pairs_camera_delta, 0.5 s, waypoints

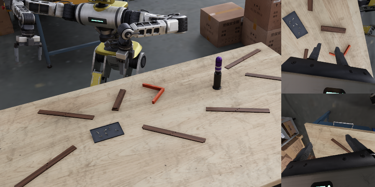R -597 -187 1870, -8 95 31, 80 -12 58, 110. L -81 -119 1719, -6 78 62, 32 -58 75, 46. Base. Camera 1139, -7 -81 -59

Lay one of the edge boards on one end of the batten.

R: position x=+30 y=+20 z=-30 rotation rx=-0.4 ry=-4.3 rz=-3.3 | L: position x=+42 y=-9 z=+8 rotation rx=-0.4 ry=-4.4 rz=-3.3 | base forward=+0 left=+0 turn_left=+10.3
